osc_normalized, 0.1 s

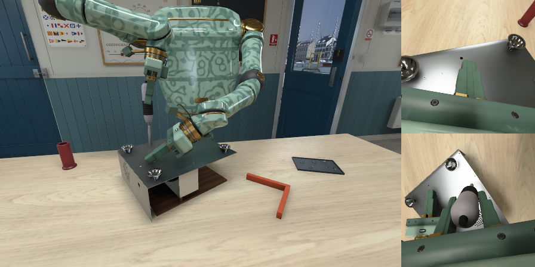R 365 -203 256, 14 -24 -96, -99 -10 -12, 32. L 505 -196 120, 2 -84 -55, -100 -3 -1, 0. Base. Camera 980 -120 364, -93 13 -35, 14 99 -1

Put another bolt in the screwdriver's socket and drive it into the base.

[0.000, 0.000, 0.000, 0.000, 0.000, 0.000, 0.62, 0.000, 0.000, 0.000, 0.000, 0.000, 0.000, 1.00, 0.000, 0.000, 0.000]
